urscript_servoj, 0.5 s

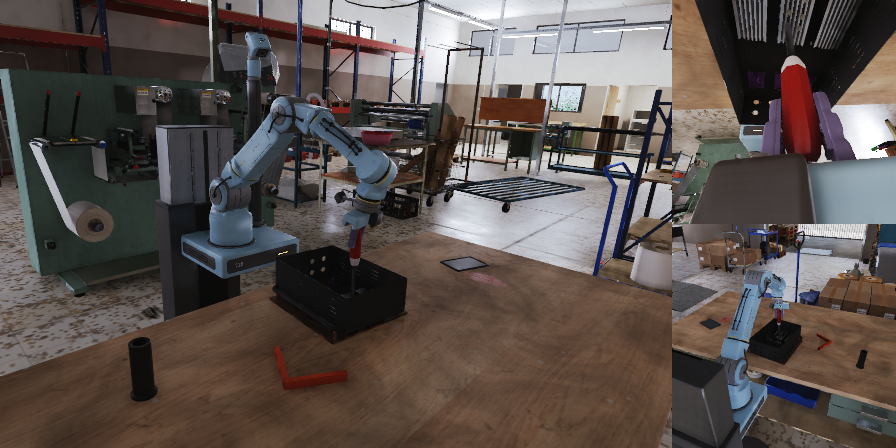R joints -4 42 0 76 -28 88 -35, 625 34 207, -20 -5 -98, 25 -97 0, 27. Torso joints 481. Base. Camera 1338 -778 559, -67 69 -28, 70 71 4
servoj([-0.0735, 0.7303, 0.0007, 1.3195, -0.4916, 1.5407, -0.6187])
rq_move(160)
set_torso([0.481])
set_base([0.000, 0.000, 0.0000])

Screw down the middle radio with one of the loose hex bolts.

servoj([-0.0739, 0.7110, 0.0000, 1.2993, -0.5093, 1.5958, -0.6435])
rq_move(254)
